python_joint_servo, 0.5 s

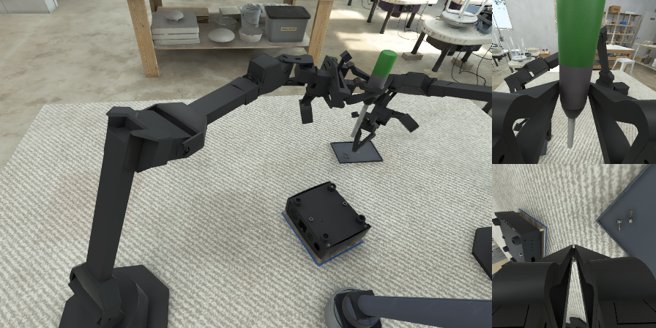R joints 26 32 78 34 84 -23, 416 -169 80, -41 41 -81, 53 -61 -58, 2. L joints 48 28 65 82 52 92, 356 -95 322, -17 -98 -14, -99 17 -1, 32. Camera -121 261 625, 67 -13 -73, -14 -99 5
right.servo_j([0.458, 0.559, 1.369, 0.588, 1.465, -0.410])
right.gripper.move(0.002)
left.servo_j([0.837, 0.489, 1.128, 1.429, 0.906, 1.614])
left.gripper.move(0.032)

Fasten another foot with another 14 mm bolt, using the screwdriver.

right.servo_j([0.453, 0.624, 1.316, 0.824, 1.622, 0.028])
right.gripper.move(0.000)
left.gripper.move(0.027)
